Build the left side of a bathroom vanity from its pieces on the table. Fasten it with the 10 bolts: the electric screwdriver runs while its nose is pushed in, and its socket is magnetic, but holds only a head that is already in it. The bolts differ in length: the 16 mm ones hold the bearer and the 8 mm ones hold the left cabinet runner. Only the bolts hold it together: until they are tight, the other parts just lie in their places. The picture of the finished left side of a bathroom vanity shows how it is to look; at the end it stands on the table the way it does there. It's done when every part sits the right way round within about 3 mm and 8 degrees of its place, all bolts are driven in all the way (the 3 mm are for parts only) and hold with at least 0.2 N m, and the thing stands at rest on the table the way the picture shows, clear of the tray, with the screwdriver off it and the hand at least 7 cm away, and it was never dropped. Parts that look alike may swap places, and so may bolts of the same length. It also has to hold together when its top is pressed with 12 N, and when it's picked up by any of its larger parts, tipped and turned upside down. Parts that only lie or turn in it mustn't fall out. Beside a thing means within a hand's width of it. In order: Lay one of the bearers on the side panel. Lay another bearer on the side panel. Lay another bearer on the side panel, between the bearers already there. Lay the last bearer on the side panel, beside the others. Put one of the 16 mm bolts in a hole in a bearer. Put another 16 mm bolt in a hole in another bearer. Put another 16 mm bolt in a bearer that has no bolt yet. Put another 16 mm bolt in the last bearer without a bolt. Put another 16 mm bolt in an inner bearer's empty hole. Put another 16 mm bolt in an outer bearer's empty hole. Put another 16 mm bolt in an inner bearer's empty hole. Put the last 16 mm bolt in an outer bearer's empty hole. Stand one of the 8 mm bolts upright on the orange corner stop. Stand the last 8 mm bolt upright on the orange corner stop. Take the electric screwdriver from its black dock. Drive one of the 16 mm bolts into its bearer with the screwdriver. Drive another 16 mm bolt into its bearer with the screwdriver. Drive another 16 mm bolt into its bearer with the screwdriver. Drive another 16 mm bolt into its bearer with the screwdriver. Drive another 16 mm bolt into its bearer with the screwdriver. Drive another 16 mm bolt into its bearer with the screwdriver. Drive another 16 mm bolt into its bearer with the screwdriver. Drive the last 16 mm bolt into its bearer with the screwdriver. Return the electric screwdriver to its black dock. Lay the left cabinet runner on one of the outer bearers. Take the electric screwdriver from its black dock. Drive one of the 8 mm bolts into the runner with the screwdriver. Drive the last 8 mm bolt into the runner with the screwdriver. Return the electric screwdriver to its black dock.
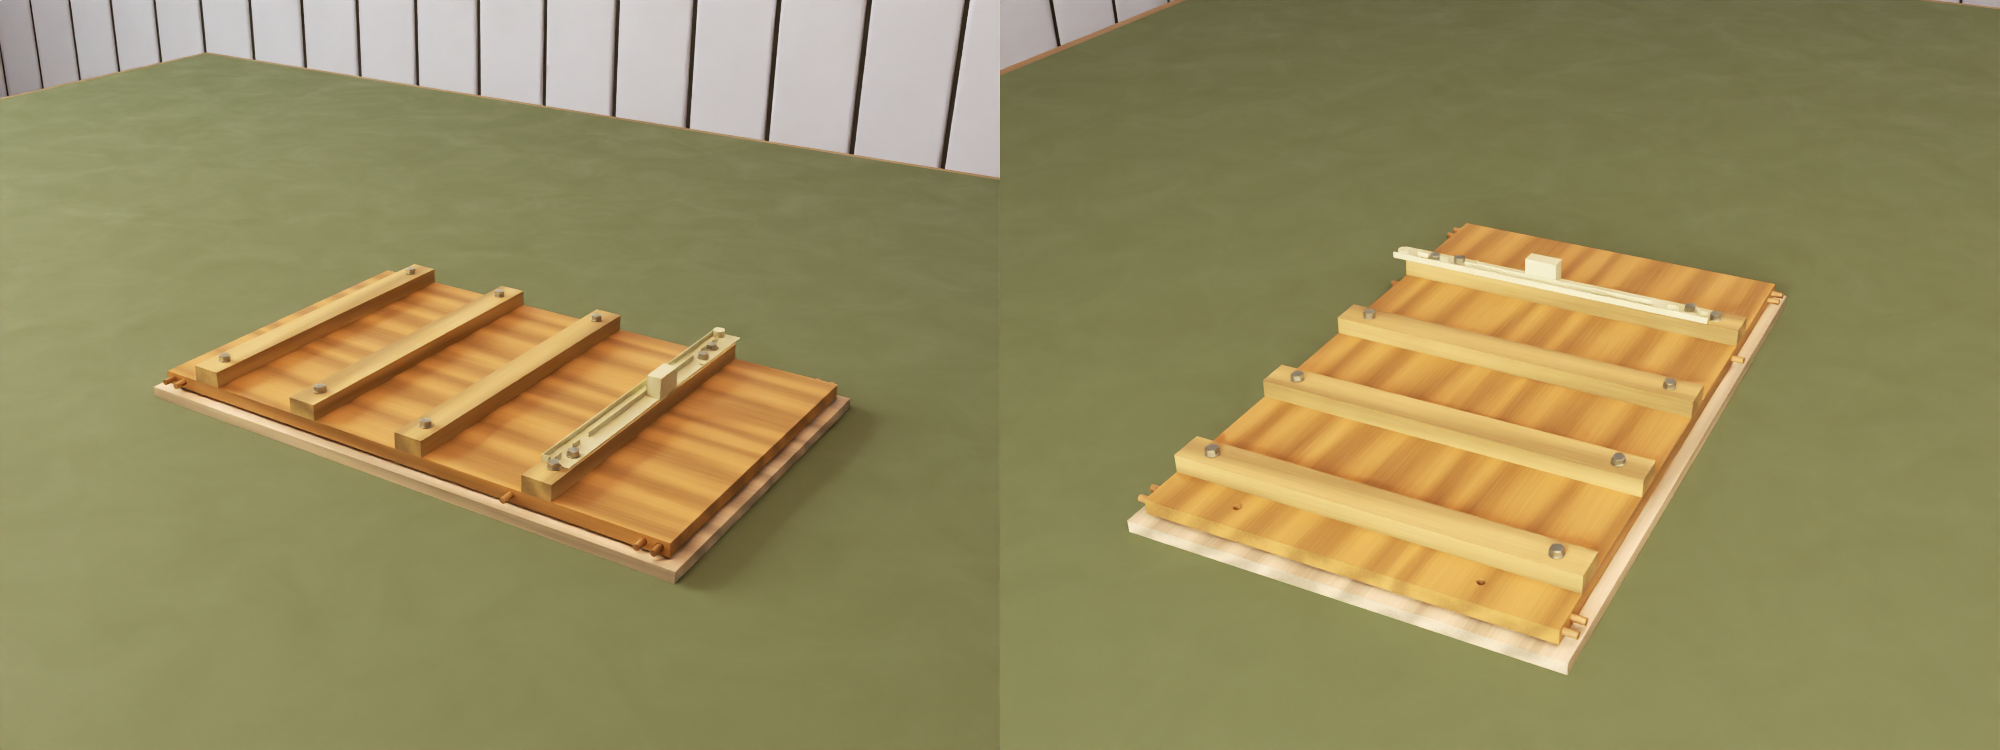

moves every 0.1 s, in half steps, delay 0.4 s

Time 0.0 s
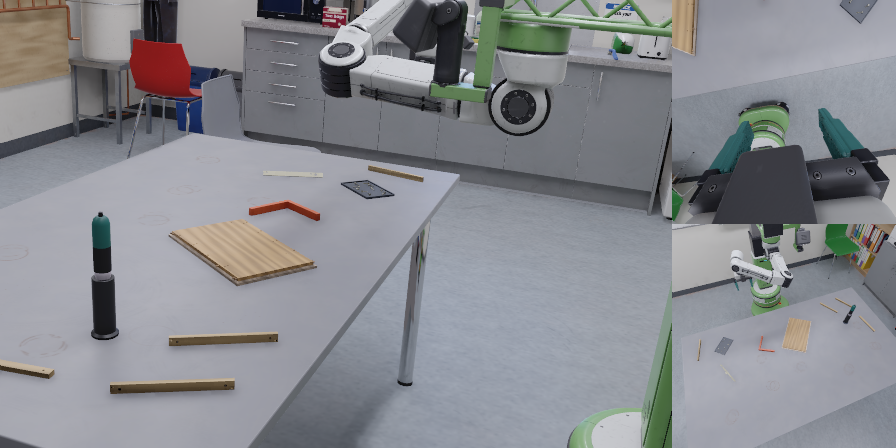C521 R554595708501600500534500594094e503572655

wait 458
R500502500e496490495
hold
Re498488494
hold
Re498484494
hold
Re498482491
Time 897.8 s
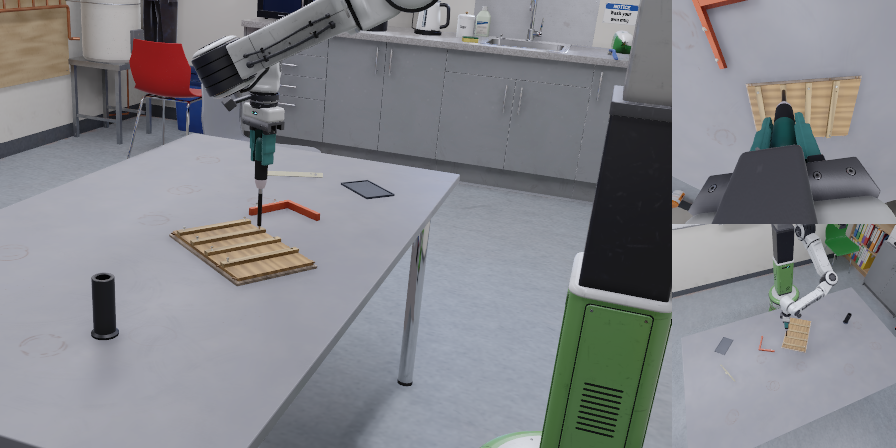C521 R460634687500600500568500427031e448567606

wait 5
R500502500
R500504500
R498508501
R498510501
R500510500
R500510500
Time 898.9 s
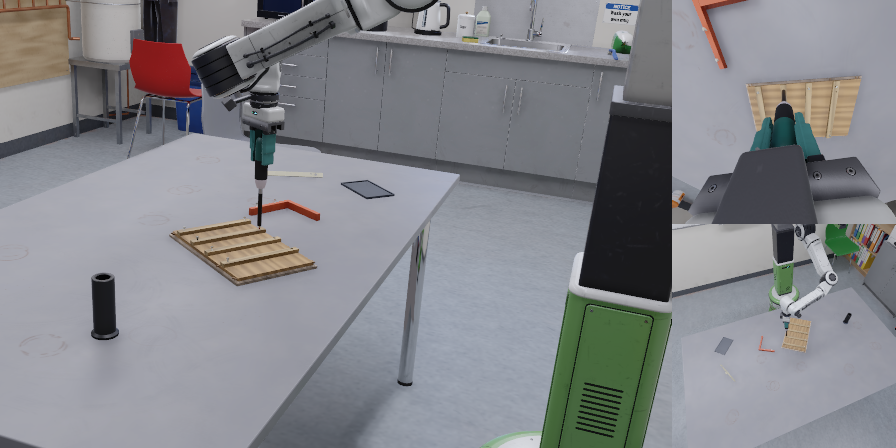C521 R460634687500600500568500427031e448567606

R500508500
R499510498
hold
hold
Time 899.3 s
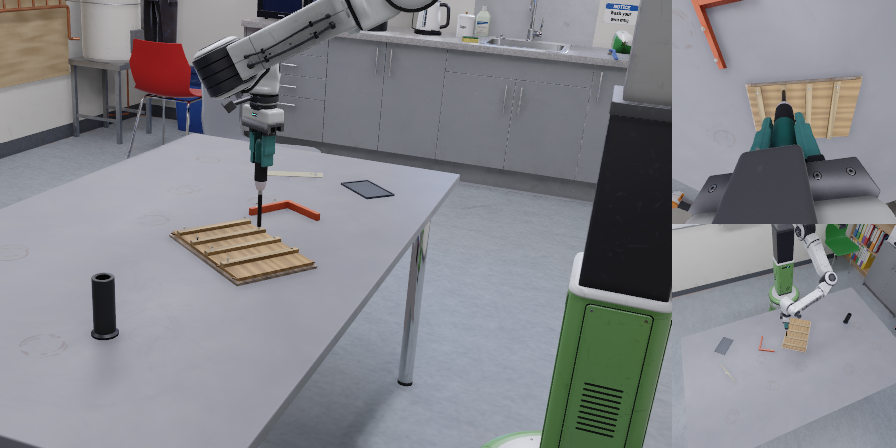C521 R460635688500600500568500427031e448567606

hold
R500508500
hold
hold
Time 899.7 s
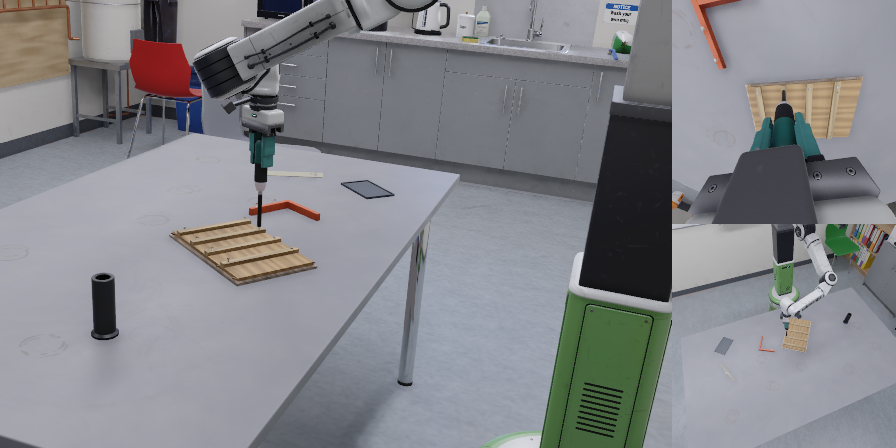C521 R460635688500600500568500427031e448568606

hold
hold
R500508500
hold
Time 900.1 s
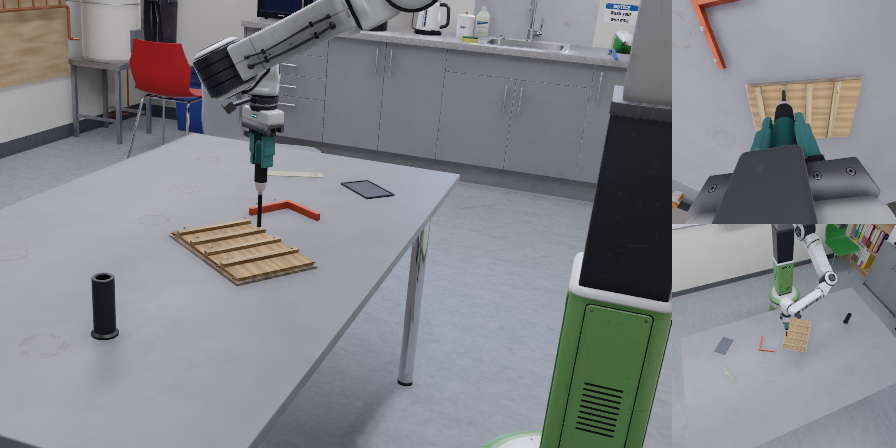C521 R460635688500600500568500427031e448568606

hold
hold
hold
hold
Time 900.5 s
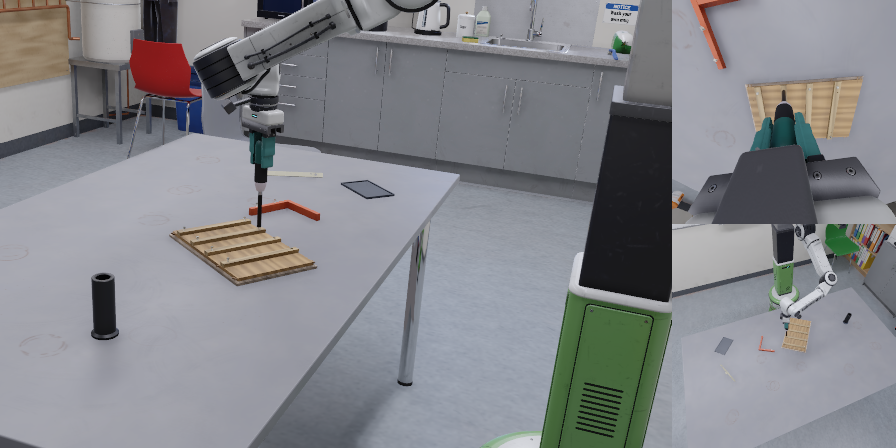C521 R460636688500600500568500427031e448568606

R500508500
hold
R502508499
hold
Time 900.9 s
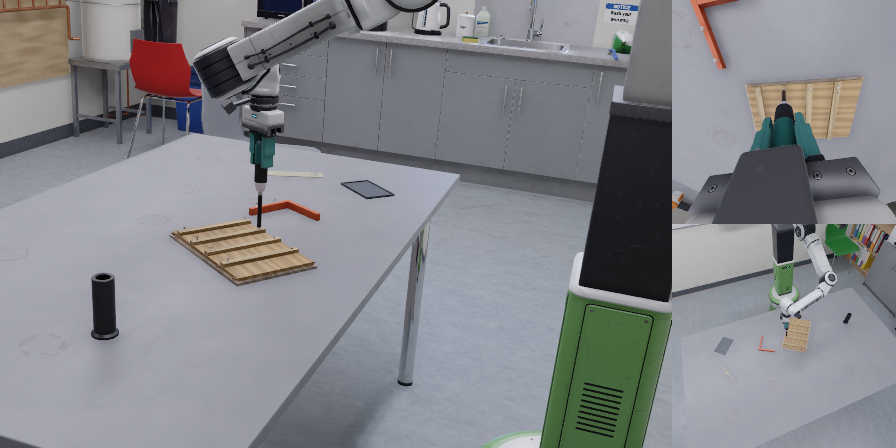C521 R460636688500600500568500427031e448568606

hold
hold
hold
hold
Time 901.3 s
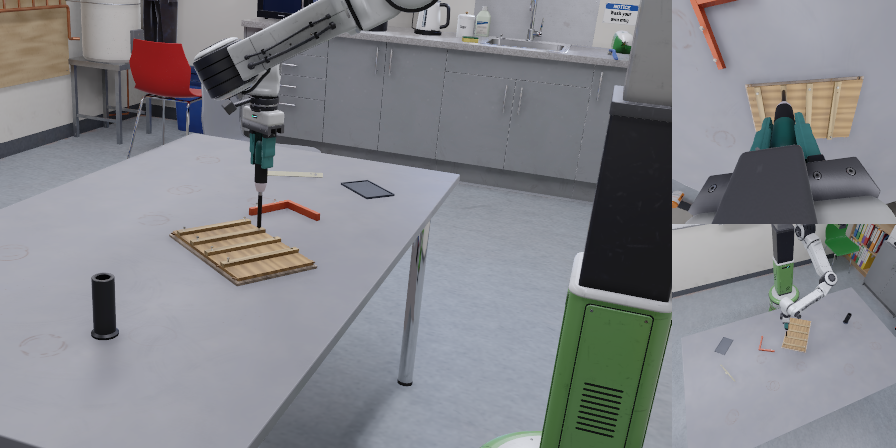C521 R460636688500600500568500427031e448568606

hold
hold
hold
hold
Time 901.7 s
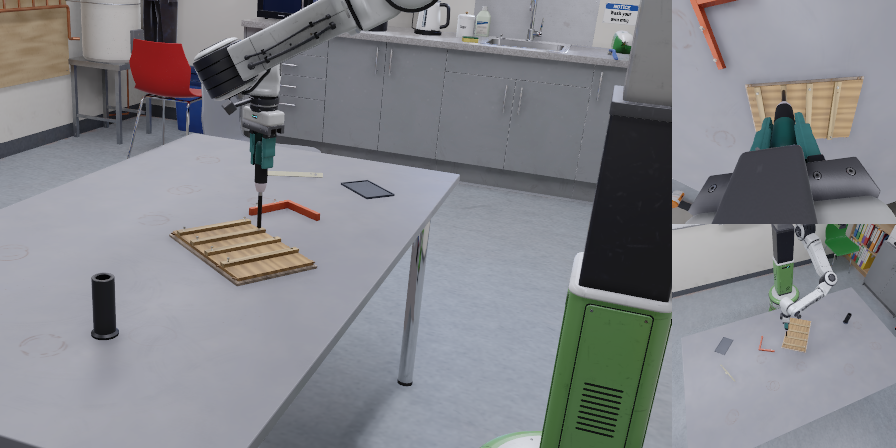C521 R460636688500600500568500427031e448568606

R500506500
hold
hold
hold
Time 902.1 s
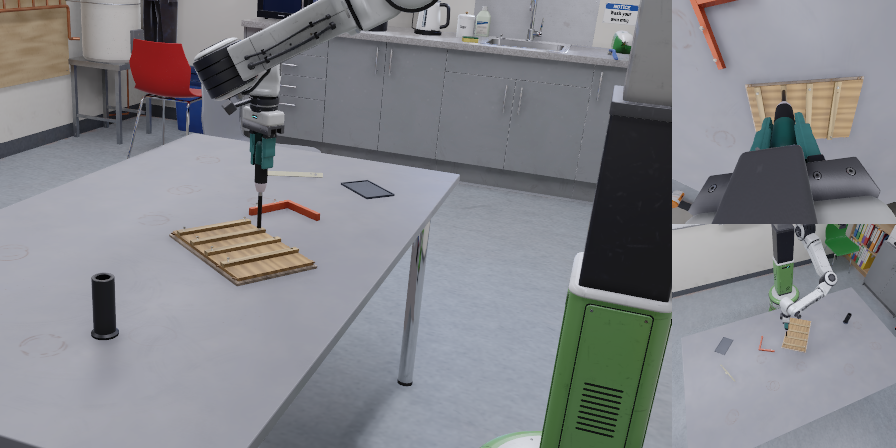C521 R460636688500600500568500427031e448568606

R500508500e500498500
hold
R500508500
hold
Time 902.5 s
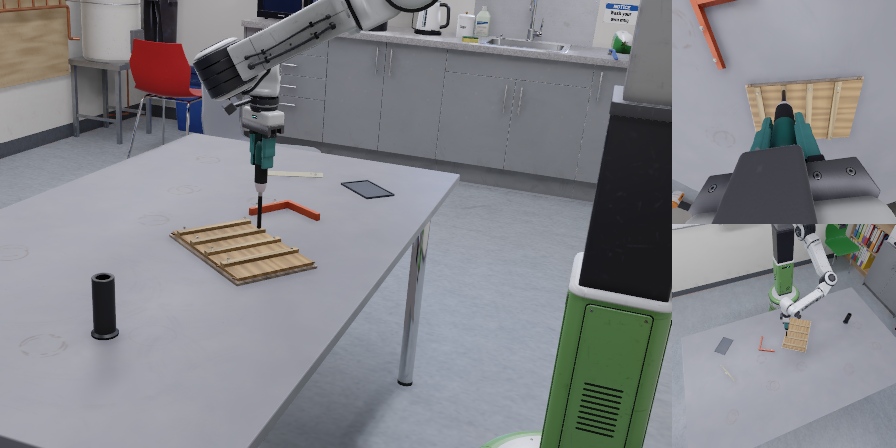C521 R460636688500600500568500427031e448568606

R500508500
R500508500
R500508500
hold
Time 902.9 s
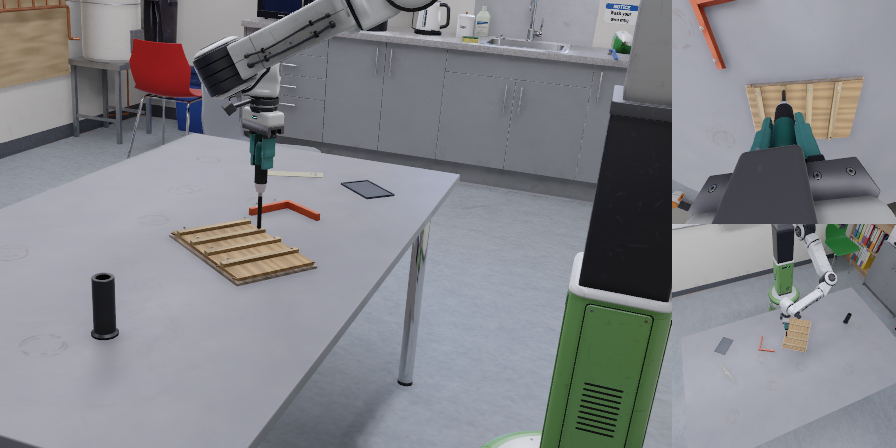C521 R460636688500600500568500427031e448567607

hold
hold
R500508500
hold
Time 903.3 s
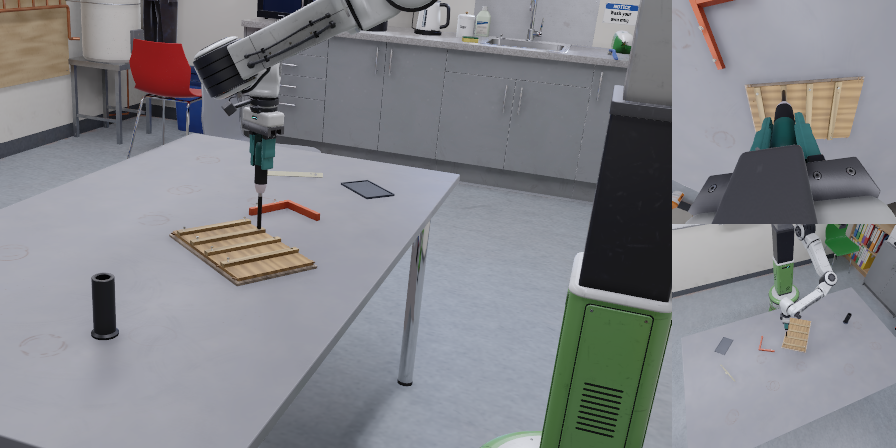C521 R460637688500600500568500427031e448568607

hold
hold
hold
hold
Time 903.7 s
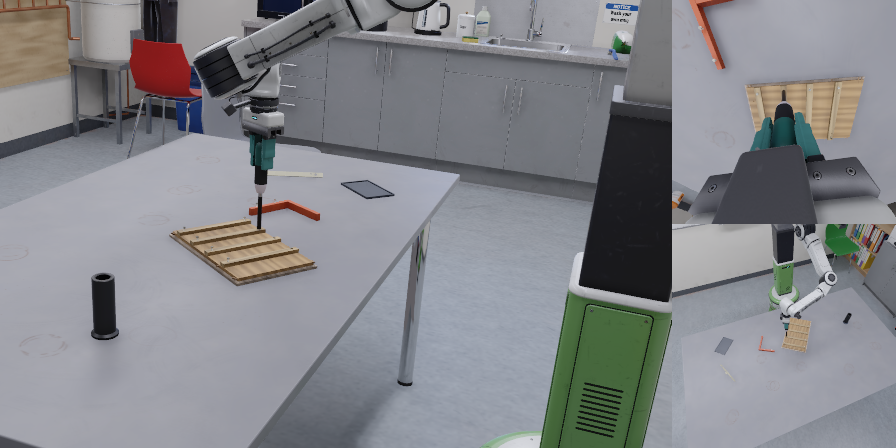C521 R460637688500600500568500427031e448568607

hold
R501506502
R501502502
R500498500
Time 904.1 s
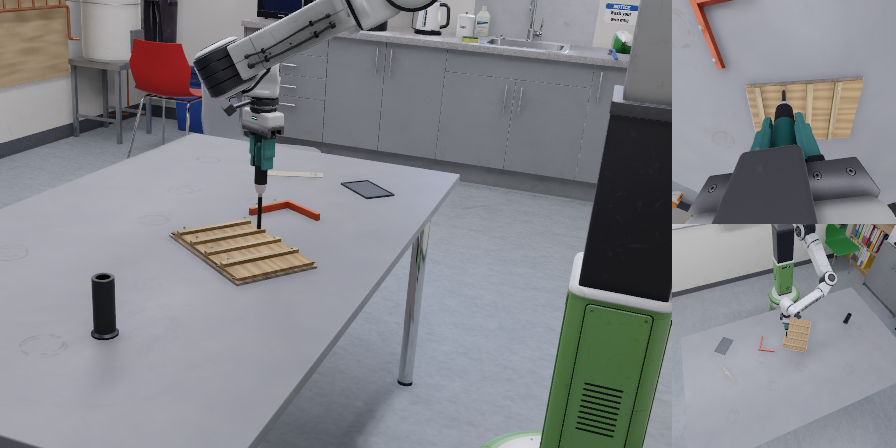C521 R460637688500600500568500427031e448568607

R502498499
hold
hold
hold
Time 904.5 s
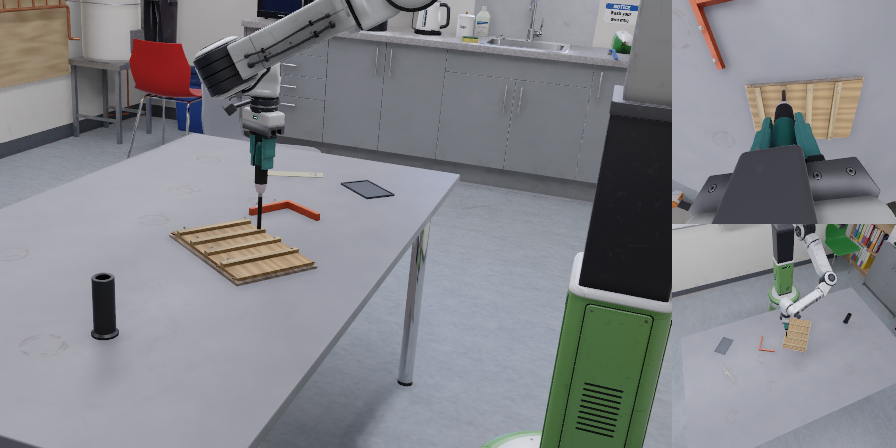C521 R460636688500600500568500427031e448567607

hold
hold
hold
hold
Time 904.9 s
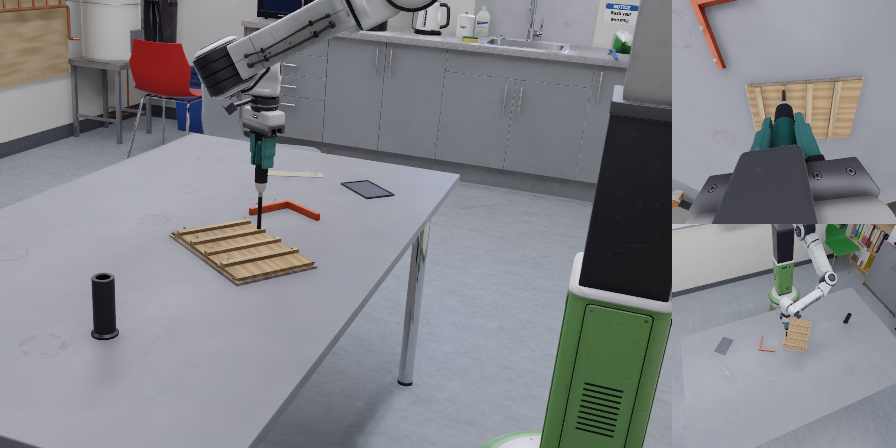C521 R460636688499600500568500427031e448567607

hold
hold
hold
hold
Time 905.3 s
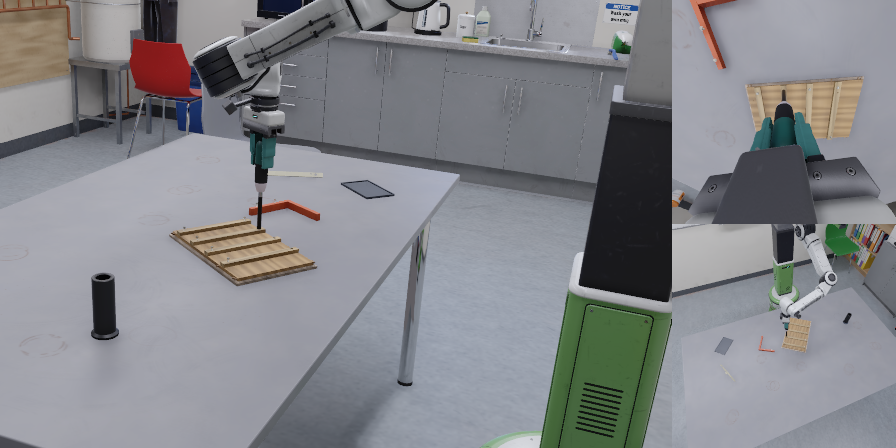C521 R460636688499600500568500427031e448567607

hold
hold
hold
hold
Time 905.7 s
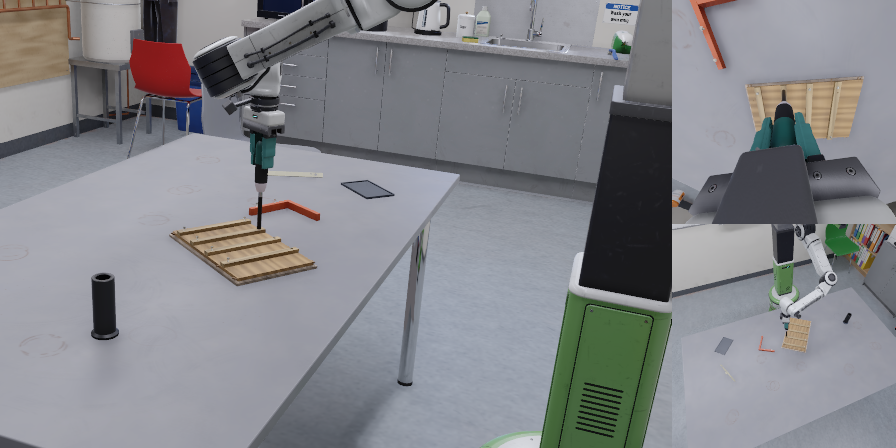C521 R460636688499600500568500427031e448567607

hold
hold
hold
hold
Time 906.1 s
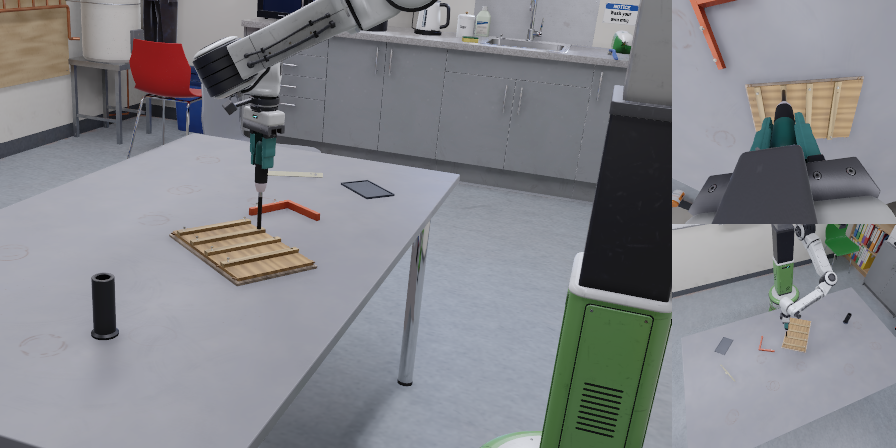C521 R460636688499600500568500427031e448567607

hold
hold
hold
hold
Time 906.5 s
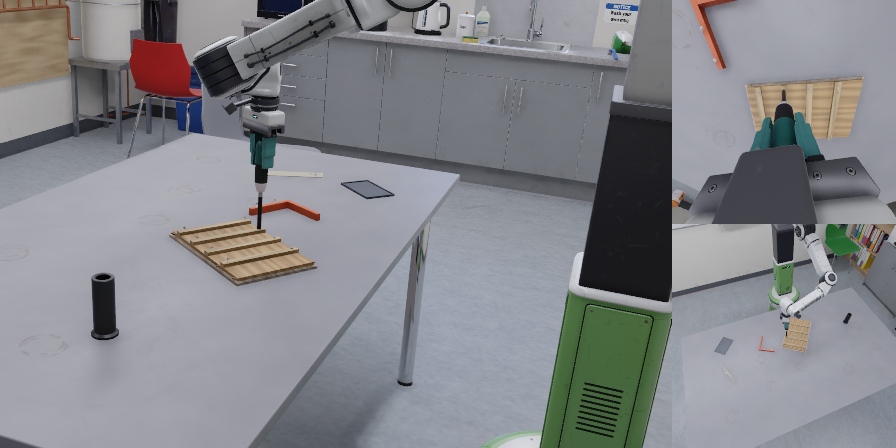C521 R460636688499600500568500427031e448567607

hold
hold
R500502500
hold
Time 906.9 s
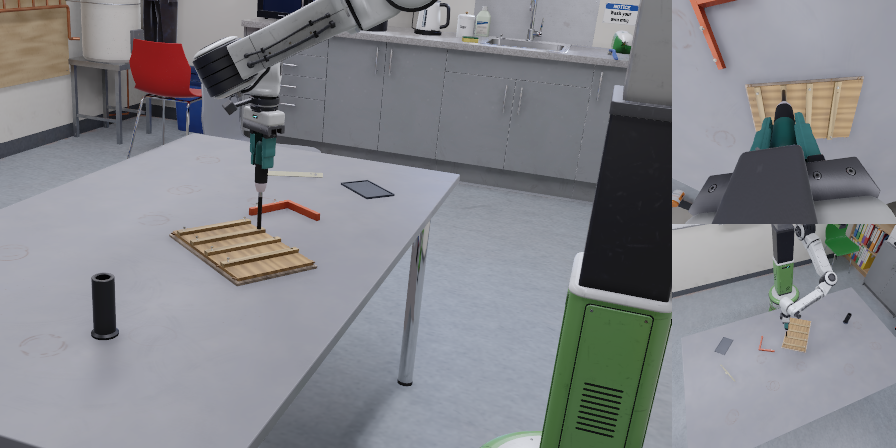C521 R460636688499600500568500427031e448567607

hold
hold
hold
hold
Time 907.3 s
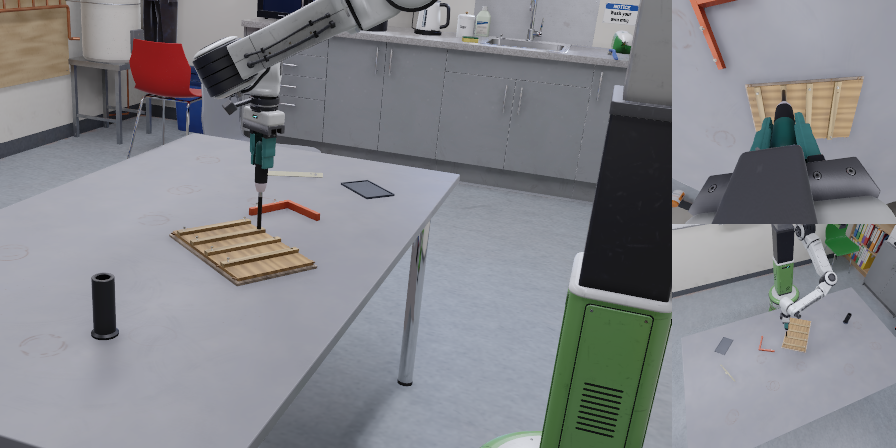C521 R460636688500600500568500427031e448567607

hold
hold
hold
hold
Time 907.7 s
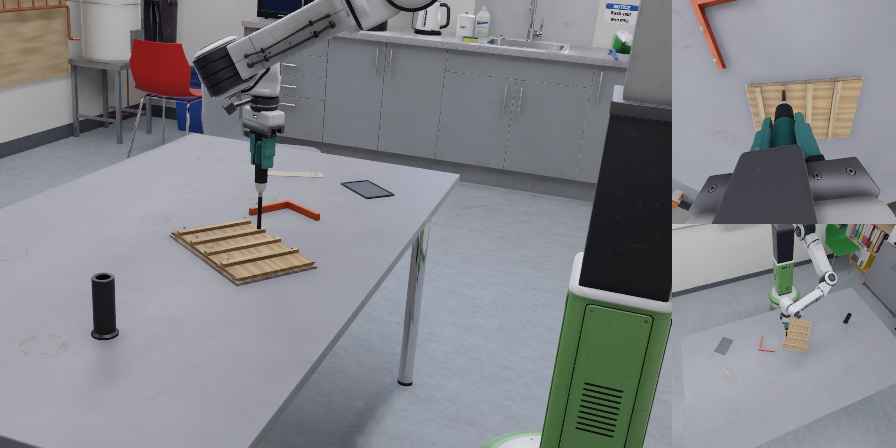C521 R460636688500600500568500427031e448567607

hold
hold
hold
hold
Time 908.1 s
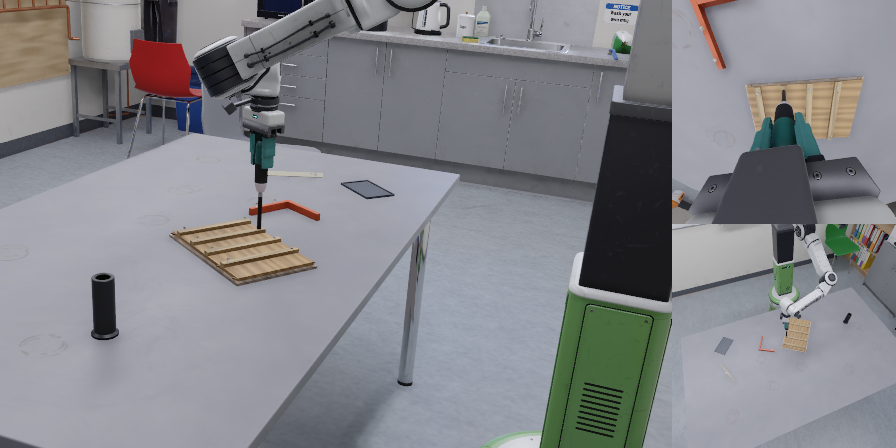C521 R460636688500600500568500427031e448567607

hold
hold
hold
hold
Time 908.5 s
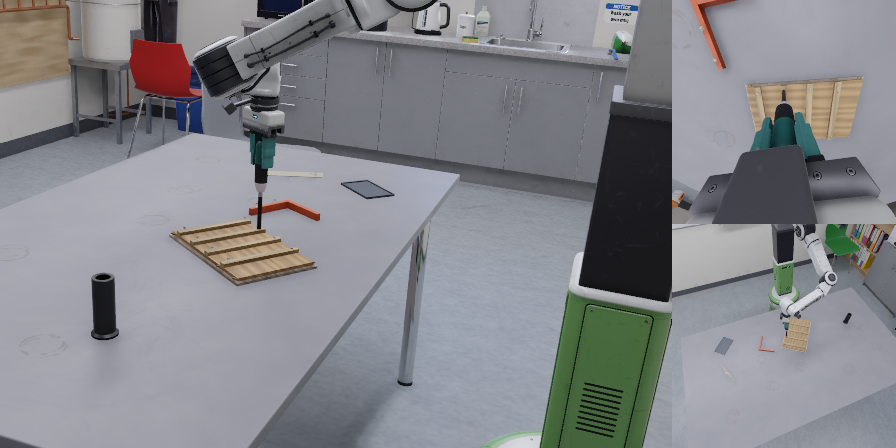C521 R460636688500600500568500427031e448567607

hold
hold
hold
hold
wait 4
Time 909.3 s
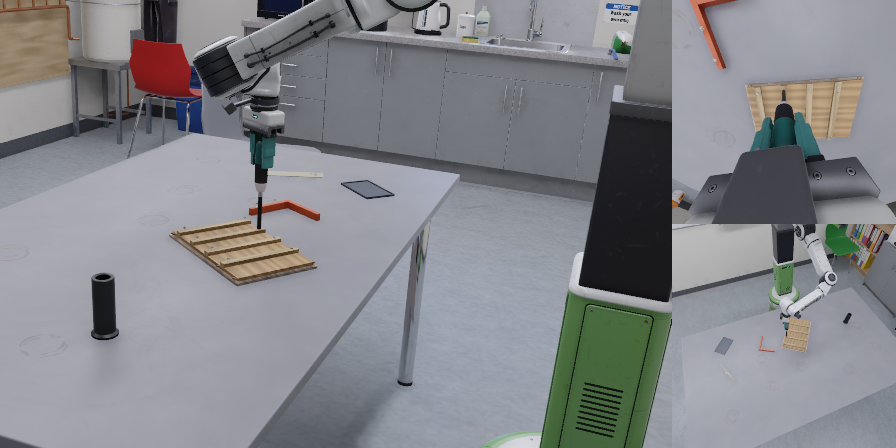C521 R460636688500600500568500427031e448567607

R496502501500500494500
R486500502501500489500
R479500503498498483500
R476500503500500482500
R474500501500500482500
R474500501500500482500
R474502501500500482500
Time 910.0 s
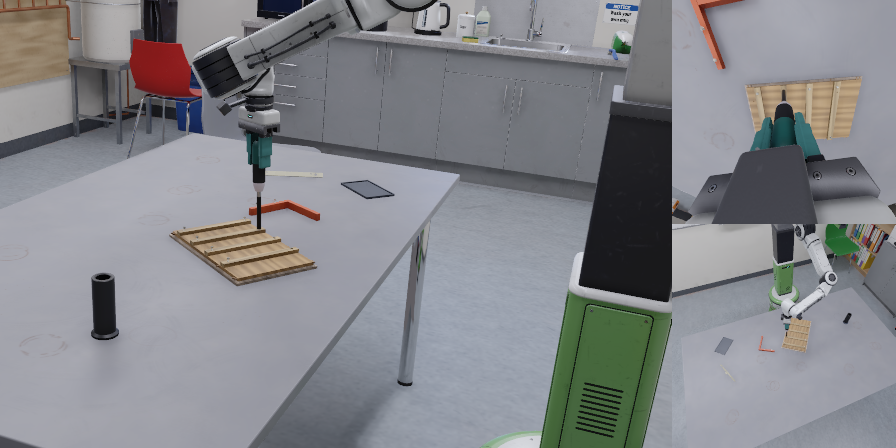C521 R457636688507600499568494427031e448568606

R476502503498500483500
R476504503498498483500
R476504503498500483500
R474504501501500483500
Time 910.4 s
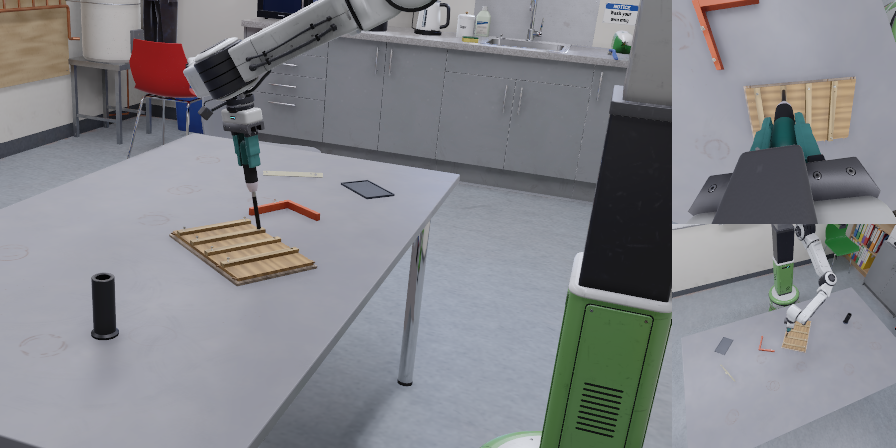C521 R452636688521598498566484427031e449568608

R476508503501500483500
R480506501501498486500
hold
R498496501502500499500
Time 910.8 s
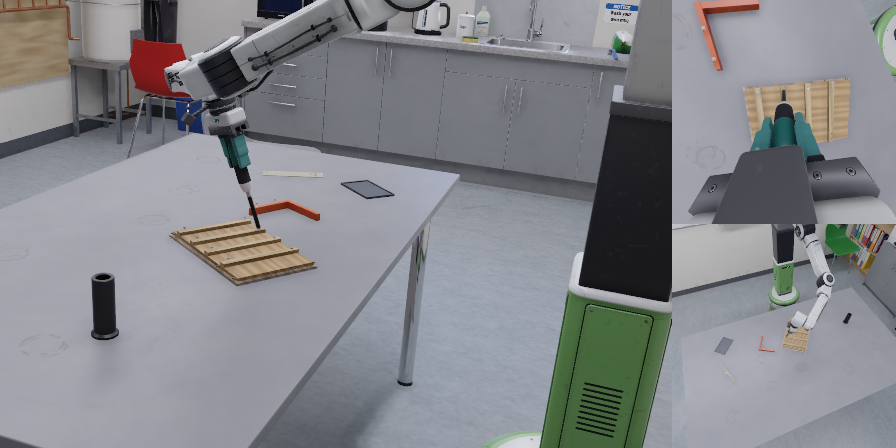C521 R447638689534594497564475427031e450568612

R498490501500500500500
R498480504500500503500
R501466510499500508500
R508456522502500517500e485476495
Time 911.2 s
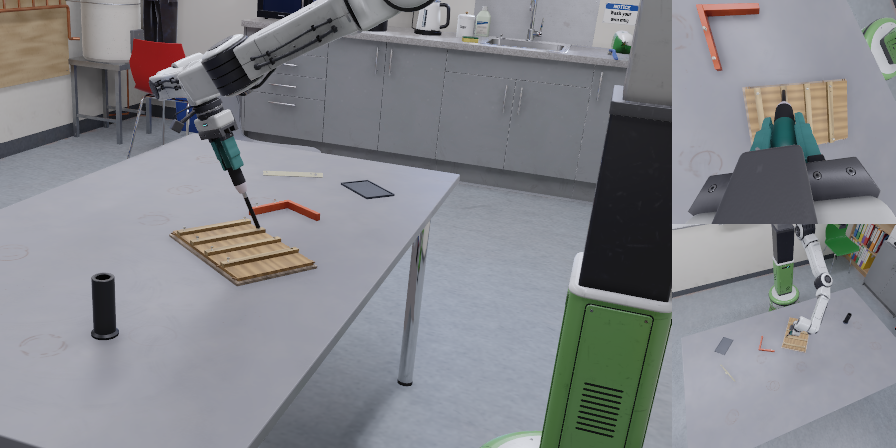C521 R444638689541591497562471427031e451568616

R516454534502500530500
R522462544503500540500
R528478547503500543500
R525494541502500536500
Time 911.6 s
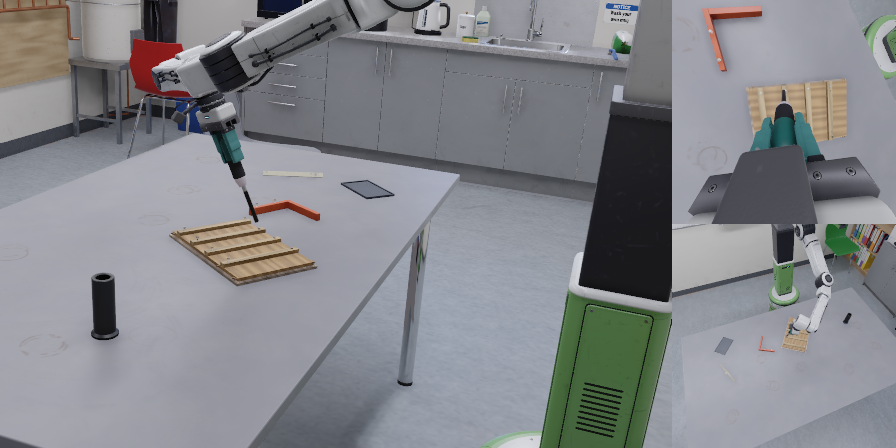C521 R445632691534594498564475427031e449565615

R515508527501500523500
R506516513502500511500
R503514503
R503506500
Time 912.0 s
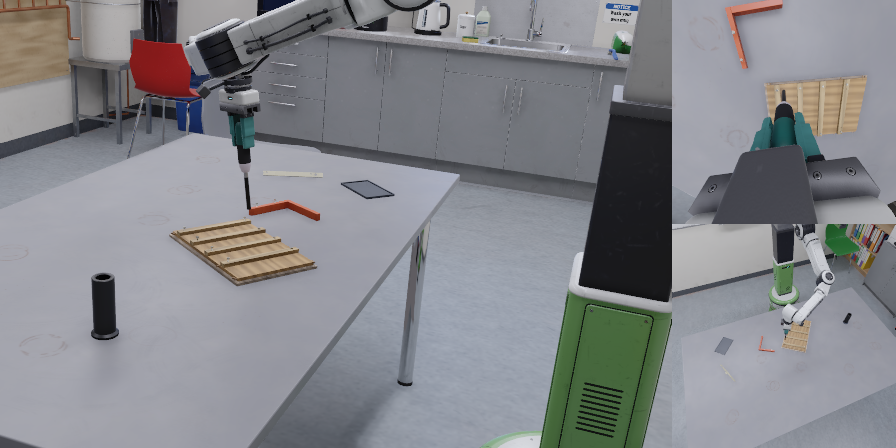C521 R450628701506600500568496427031e448560619

hold
hold
hold
hold
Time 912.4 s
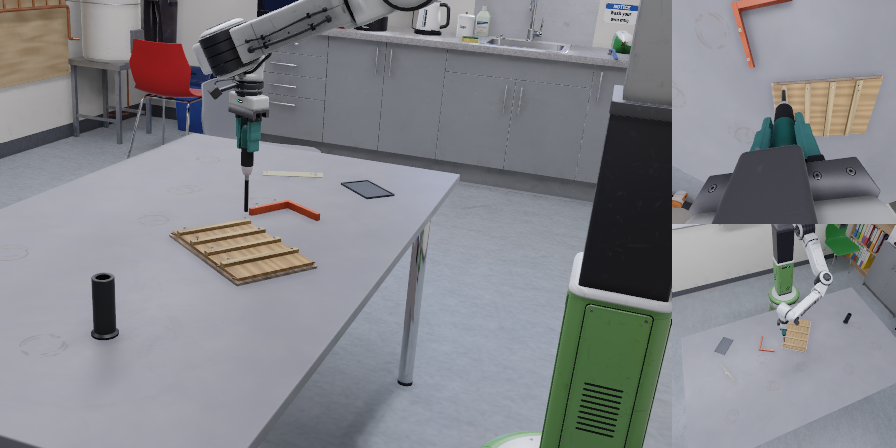C521 R451631702501600500568500427031e449561620

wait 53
R499500498
R497504497
R495506494
R496504495
R499504498
R502504499
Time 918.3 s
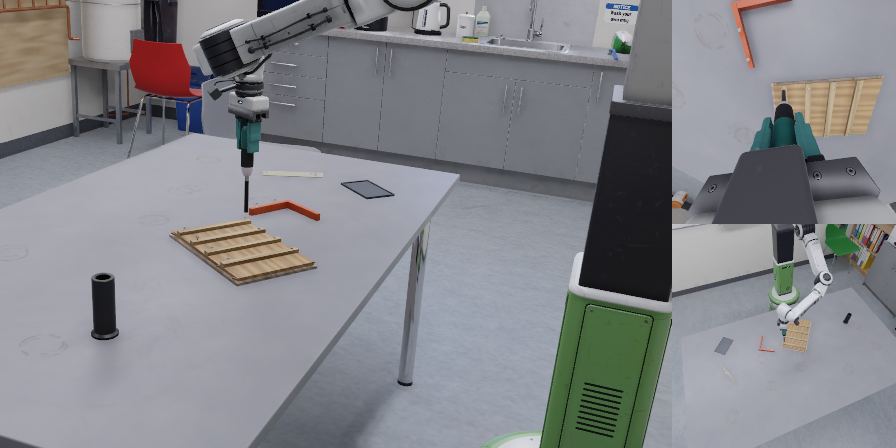C521 R450631702501600500568500427031e449561620

R502502499
R499500498
R500502500
hold
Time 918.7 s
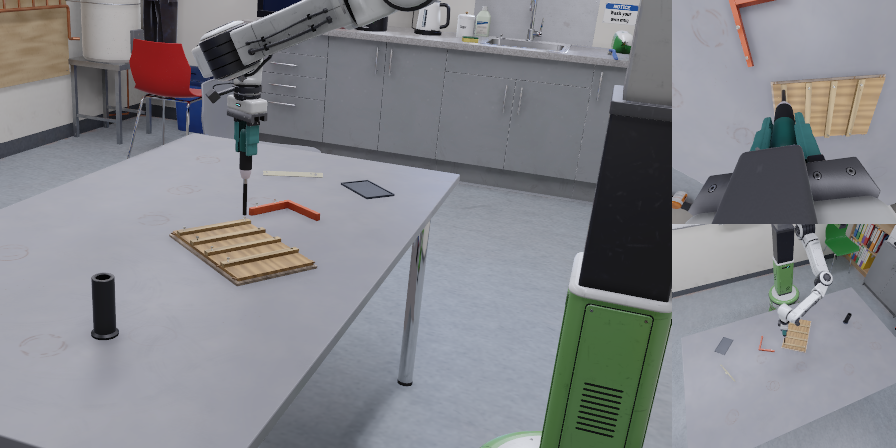C521 R450633701501600500568500427031e449562619

R500500500
R500500500
R500502500
hold
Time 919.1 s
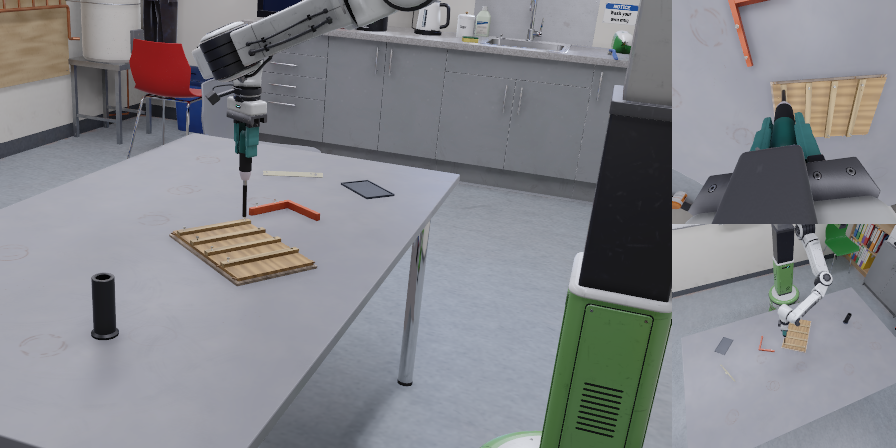C521 R450634701501600500568500427031e449562619

R500502500
hold
hold
hold
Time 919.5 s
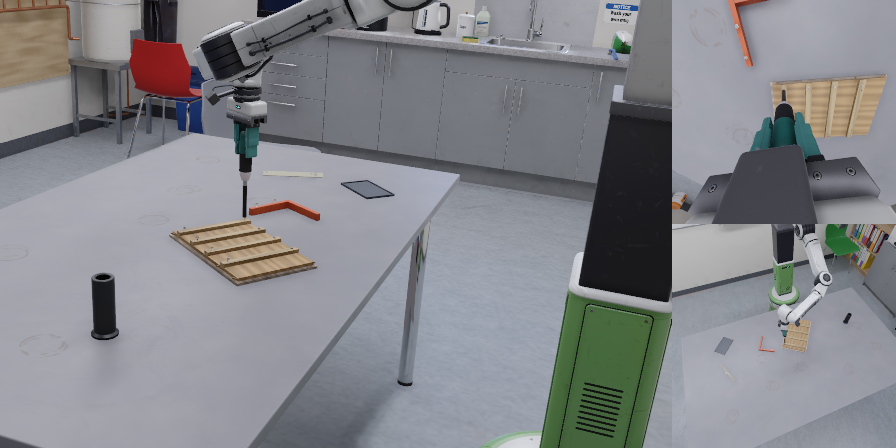C521 R450634701501600500568499427031e449562620

hold
hold
hold
hold
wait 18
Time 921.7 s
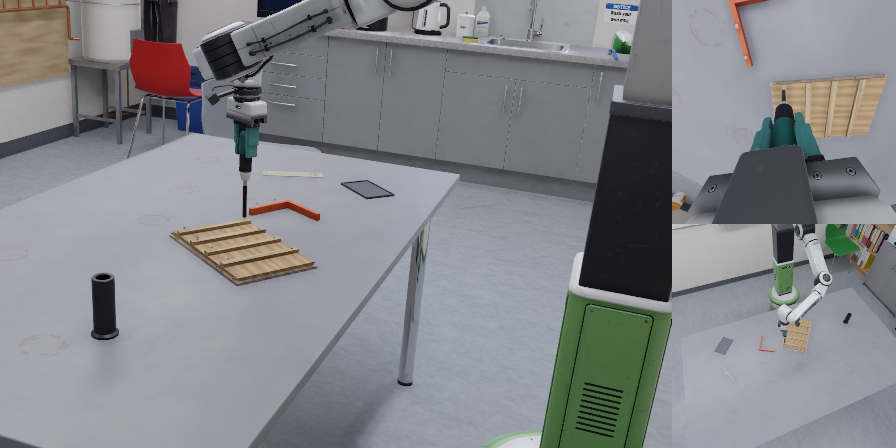C521 R450634701501600500568499427031e449562620

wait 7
R500504500
hold
R502506499
R503508500
R500510500
R500510500
R502510499
R502510499500500503500
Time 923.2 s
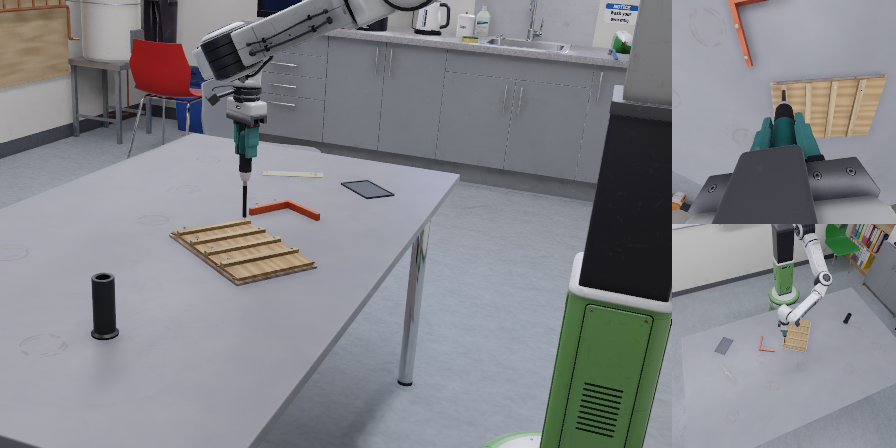C521 R450634701501600500568500427031e449562620

hold
R499508498
R499508498
hold
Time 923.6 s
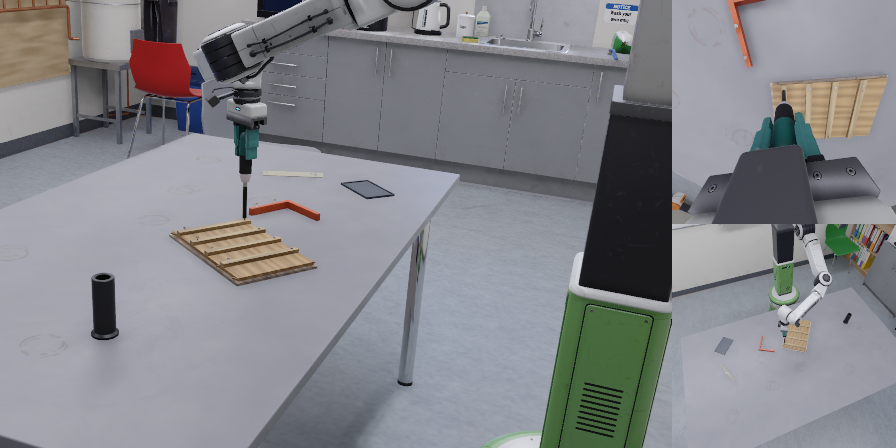C521 R450635701501600500568500427031e450563620

R500508500
hold
R499508498
hold
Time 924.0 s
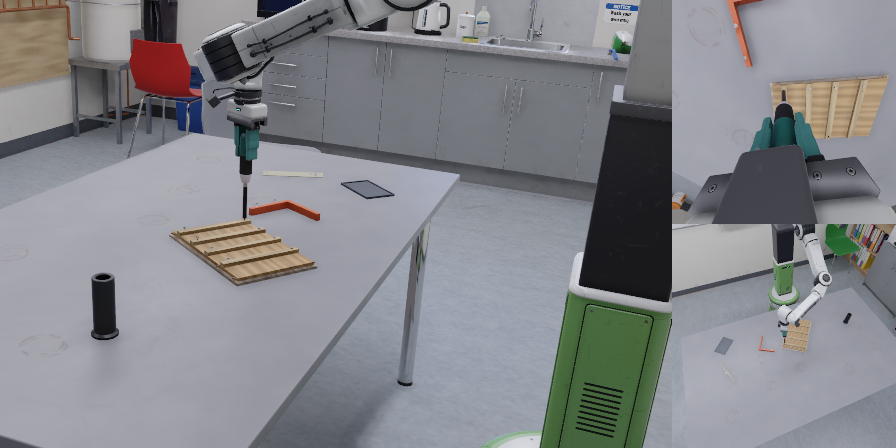C521 R450635701501600500568500427031e450563620

hold
hold
hold
R500508500
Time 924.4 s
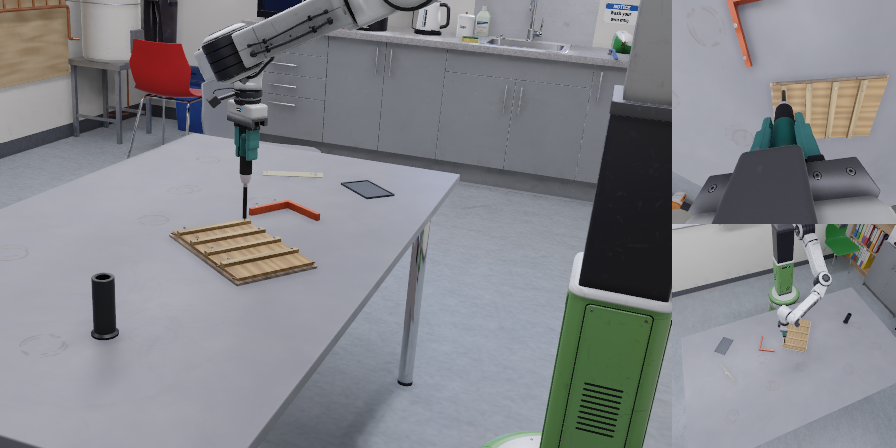C521 R450635701501600500568499427031e450563620

hold
hold
hold
hold
